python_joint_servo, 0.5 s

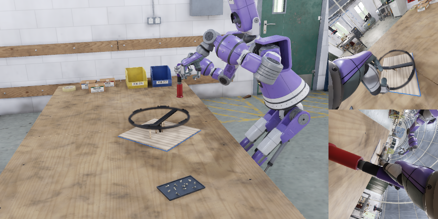R joints 30 38 45 93 108 -90 -140, 464 -435 174, 95 17 -27, -16 99 5, 0, tips 65 96 79, 21 54 93, 5 48 87, -11 43 80. L joints 112 68 -56 120 79 -83 34, 493 233 282, 0 0 -100, -96 28 0, 13, tips 17 -27 106, 18 -67 108, 6 -44 74, -10 -40 66. Torso joints 361. Base. Camera 821 1697 646, -13 -94 -32, -99 15 -4
right.servo_j([0.521, 0.660, 0.784, 1.623, 1.889, -1.565, -2.452])
right.gripper.move(0.000)
right.move_thumb(0.065, 0.096, 0.079)
right.move_index(0.021, 0.054, 0.093)
right.move_middle(0.005, 0.048, 0.087)
right.move_ring(-0.011, 0.043, 0.080)
left.servo_j([1.956, 1.180, -0.979, 2.103, 1.371, -1.455, 0.602])
left.gripper.move(0.013)
left.move_thumb(0.017, -0.027, 0.106)
left.move_index(0.018, -0.067, 0.108)
left.move_middle(0.006, -0.044, 0.074)
left.move_ring(-0.010, -0.040, 0.066)
torso.move(0.361)
base.move(0.000, 0.000, 0.000)

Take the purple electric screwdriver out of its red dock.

right.servo_j([0.558, 0.731, 0.803, 1.695, 1.920, -1.555, -2.306])
right.move_thumb(0.064, 0.096, 0.080)
right.move_index(0.022, 0.051, 0.088)
right.move_middle(0.005, 0.045, 0.080)
right.move_ring(-0.011, 0.041, 0.073)
left.servo_j([1.956, 1.181, -0.979, 2.103, 1.371, -1.454, 0.601])
